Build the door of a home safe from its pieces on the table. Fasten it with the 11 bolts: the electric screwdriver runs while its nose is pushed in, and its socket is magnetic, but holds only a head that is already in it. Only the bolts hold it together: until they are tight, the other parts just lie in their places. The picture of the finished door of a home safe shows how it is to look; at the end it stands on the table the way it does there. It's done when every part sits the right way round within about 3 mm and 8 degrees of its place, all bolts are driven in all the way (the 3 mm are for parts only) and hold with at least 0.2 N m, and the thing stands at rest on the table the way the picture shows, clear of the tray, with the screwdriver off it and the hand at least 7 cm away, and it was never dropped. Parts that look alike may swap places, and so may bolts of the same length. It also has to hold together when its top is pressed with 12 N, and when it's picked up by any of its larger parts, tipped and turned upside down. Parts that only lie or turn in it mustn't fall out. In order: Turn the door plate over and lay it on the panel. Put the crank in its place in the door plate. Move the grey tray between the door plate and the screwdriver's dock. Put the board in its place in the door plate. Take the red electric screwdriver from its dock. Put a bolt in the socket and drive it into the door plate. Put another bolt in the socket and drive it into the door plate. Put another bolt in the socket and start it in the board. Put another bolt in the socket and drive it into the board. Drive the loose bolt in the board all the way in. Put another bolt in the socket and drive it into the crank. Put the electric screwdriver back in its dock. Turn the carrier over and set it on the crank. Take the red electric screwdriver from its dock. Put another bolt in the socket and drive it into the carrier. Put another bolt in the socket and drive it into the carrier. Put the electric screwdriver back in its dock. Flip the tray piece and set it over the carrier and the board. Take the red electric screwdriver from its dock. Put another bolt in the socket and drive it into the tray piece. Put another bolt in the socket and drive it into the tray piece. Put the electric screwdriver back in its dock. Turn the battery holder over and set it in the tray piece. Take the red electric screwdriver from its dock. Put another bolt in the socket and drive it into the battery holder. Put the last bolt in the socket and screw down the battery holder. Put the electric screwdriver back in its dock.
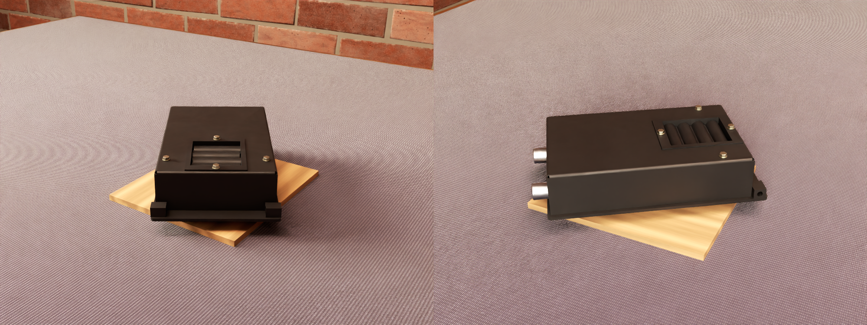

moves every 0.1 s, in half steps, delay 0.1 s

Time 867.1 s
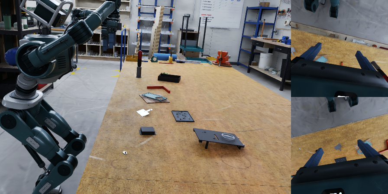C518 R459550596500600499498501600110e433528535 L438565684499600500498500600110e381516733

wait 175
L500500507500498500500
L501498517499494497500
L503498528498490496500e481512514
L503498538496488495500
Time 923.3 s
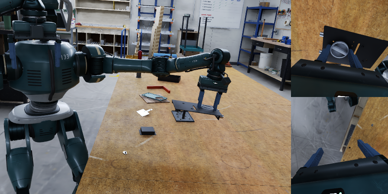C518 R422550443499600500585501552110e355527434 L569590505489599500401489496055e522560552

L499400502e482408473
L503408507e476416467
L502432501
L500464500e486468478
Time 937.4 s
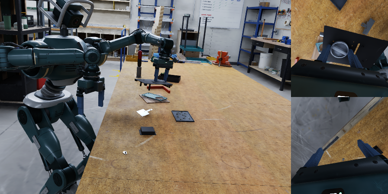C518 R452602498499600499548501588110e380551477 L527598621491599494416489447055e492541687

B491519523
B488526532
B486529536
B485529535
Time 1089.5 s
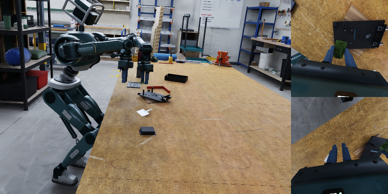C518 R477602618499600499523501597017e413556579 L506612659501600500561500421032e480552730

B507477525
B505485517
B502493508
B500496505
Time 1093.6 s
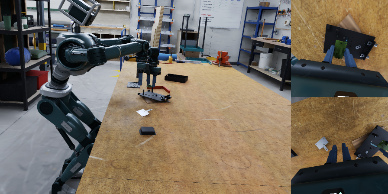C518 R498602610500600499498501600017e447556556 L516617657500600501579501439032e474553719

L498544503
L501534503500502500500
L500524500
L501516498500500500500
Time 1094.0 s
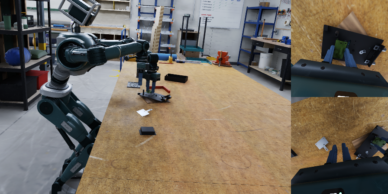C518 R498602610500600499498501600017e447556556 L515626657500600502578501438032e474559719

L500508500
hold
hold
hold
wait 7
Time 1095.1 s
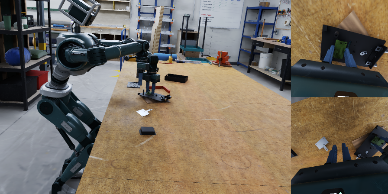C518 R498602610500600499498501600017e447556556 L515627657500600502579501438032e474559719

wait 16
L502500501499502502500
L502502504
L502504504499502502500
L502506501
L500508500
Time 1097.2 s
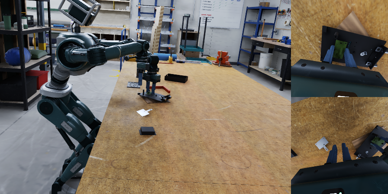C518 R498602610500600499498501600017e447556556 L516628658499600501578501437032e474560719

L500508500
L500500500
hold
hold
hold
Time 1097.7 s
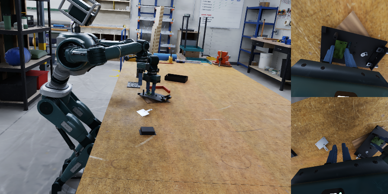C518 R498602610500600499498501600017e447556556 L516628658499600501578501437032e474560719

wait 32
L500500500500500500514
hold
hold
hold
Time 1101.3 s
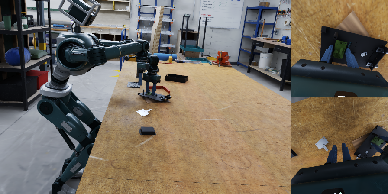C518 R498602610500600499498501600017e447556556 L516628658499600501578501437046e474560719

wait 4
L499498502
L499490502
L502478501
L501462498
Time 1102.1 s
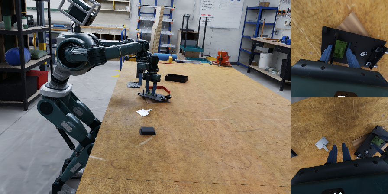C518 R498602610500600499498501600017e447556556 L516627658499600501578501437046e474560719

L500452500
L499458502
L500470500
L500486500
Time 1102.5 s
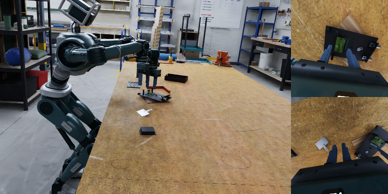C518 R498602610500600499498501600017e447556556 L516617658499600501578501437046e474555720

L500496500
hold
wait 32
R500496500 L501500503500502500500
R500484500 L499498509498510499500
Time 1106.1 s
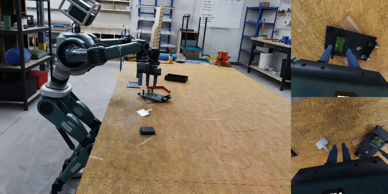C518 R498602610500600499498501600017e447556556 L516617658499600501578501437046e474554720

R503466499 L497496519498524499500
R503446499 L493494532500538500500
R502426501 L491494539499552502500
R501408503 L490490548499566502500
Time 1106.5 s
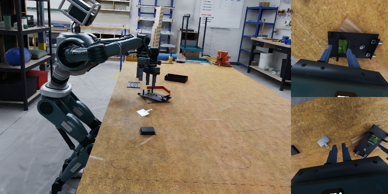C518 R499590610500600499498501600017e448552557 L514616664499600500557500418046e475553728

R501404506 L489488553500574500500
R507408512501500496500e504444522 L487490556500578500500
R514424526501498491540e501436524 L486490558500576500500
R525446545503496485540 L487492556500572500500
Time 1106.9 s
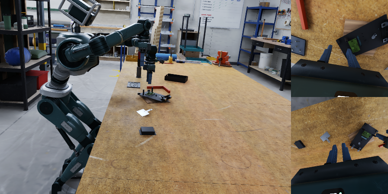C518 R500571613503600500497500600023e449541562 L512613676500600500504500400046e474552741

R537470563504496479540 L490492555500572500500
R545490580504496472539 L488494557499574502500
R551500594505494467500e528486538 L486490558500578500500
R552500599504492464500 L486490558500578500500
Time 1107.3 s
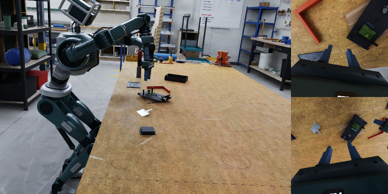C518 R510567630522597503493498600059e455537570 L509612689500600500450500414046e471552754

R555498599504494464500 L488490557500578500500
R558496601506494466500 L487490559500578500500
R560496602506494466500 L487490559500576500500
R554496596504494464500 L488490554500574500500
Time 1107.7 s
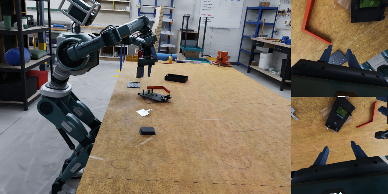C518 R520566649543590507489497599071e460535579 L506609700500600499414500450046e468552763

R552496592503494466500e524492557 L488492554502574501500
R552496592503494466500 L488492554502574501500
R553498593503494466500 L487490556499576502500e470498545
R549506588503494466500 L487490559499578502500
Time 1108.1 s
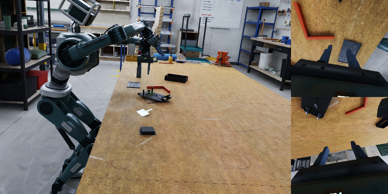C518 R532566669564576511484499599071e466533592 L503607712500600500400500504046e463553774

R542516574503496471500 L487490556500576500500
R529526553502498479500 L489488553500574500500
R518532531501498488500 L487488552500572500500
R509532511502500494500 L485490555500574500500
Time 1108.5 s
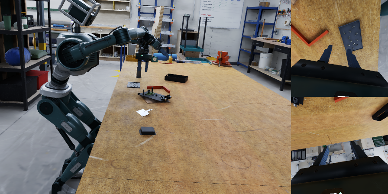C518 R540569684576564514481501598071e471536604 L501605725500600499418500557046e456554783

R503524502 L486492558500576500500
R500512500 L487492556502578501500e463500533
R500504500 L489492553502574501500
L491492547500564500500
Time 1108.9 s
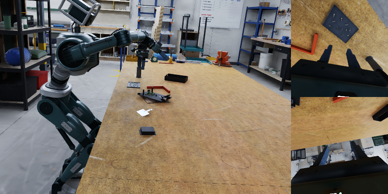C518 R540574684577562514482500598071e472538606 L497603738499600500468500595046e446555793

L492494538500552500500
L492494526500536500500
L494496516500522500500
hold
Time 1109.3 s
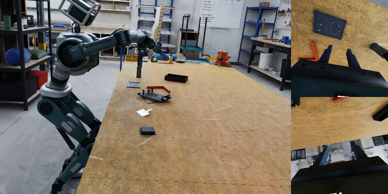C518 R540574684577562514482500598071e472538606 L496602745500600499497501600046e441556796

hold
hold
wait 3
B500500505
B500500519
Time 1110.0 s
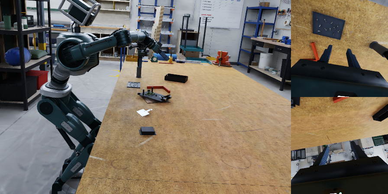C518 R540574685577562514482500598071e473538606 L496602745499600499497501600046e441556796

L502500501500502500500 B500500536
L501500503 B500499547
B500499547
B500499536
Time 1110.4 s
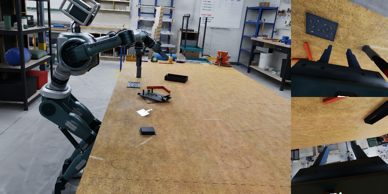C518 R539574699575562521472500596071e478538614 L489602755499600499489501599046e430556800

B500500518
B500500513
B500500524
B500500540
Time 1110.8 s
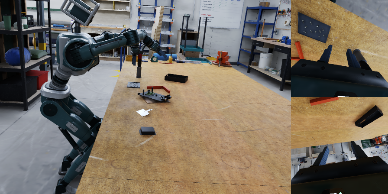C518 R536574711573562528464500593071e484538623 L481602763500600499480501598046e417556804

B499500548
B499499543
B500499527
B500500514
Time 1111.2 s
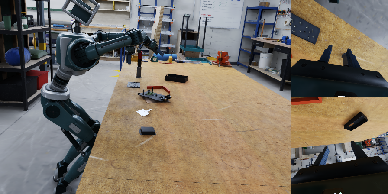C518 R530574729569562536453501589071e489538633 L470602773500600499469501595046e403556806

B500500518
B500500533
B500499546
B500499547
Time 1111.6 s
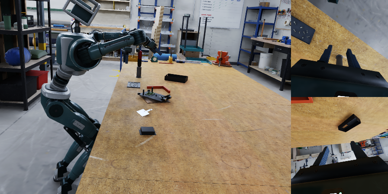C518 R527574738567562541448500585071e491538640 L463602778500600499462501593046e394556807

B500500536
B500500517
B500500513
B500500525
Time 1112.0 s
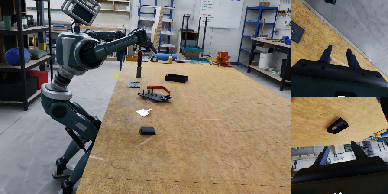C518 R519574753562562548439501579071e494538651 L452602786500600499453501588046e380556807

B499500541
B499499548
B500499543
B500500528
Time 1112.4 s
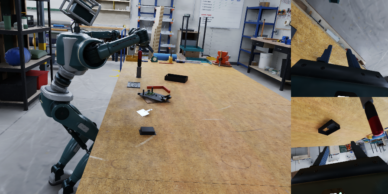C518 R510574766557562554431500572071e496538663 L439602792500600499444501583046e366556805

B500500514
B500500516
B500500531
B499500544
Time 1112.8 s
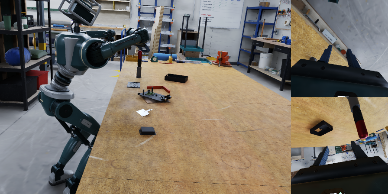C518 R503574774553562558426500567071e497538670 L431602795500600499438501578046e357556803

B499500547
B500499537
B500499520
hold
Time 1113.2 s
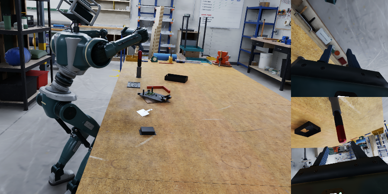C518 R489574788545562564418501557071e496538684 L415602800500600499429501570046e341556798

hold
hold
hold
hold
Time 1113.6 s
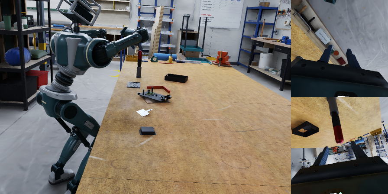C518 R489574789545562564418500557071e496538685 L414602800500600499428501569046e340556798

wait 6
R500504500
R500512500
R500528500
R500542500
R500548500
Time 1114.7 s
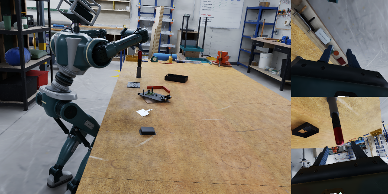C518 R489577789545562565418500557071e496540685 L414602800500600499428501569046e340556798

R500548500
R500540500
R500530500
R500516500
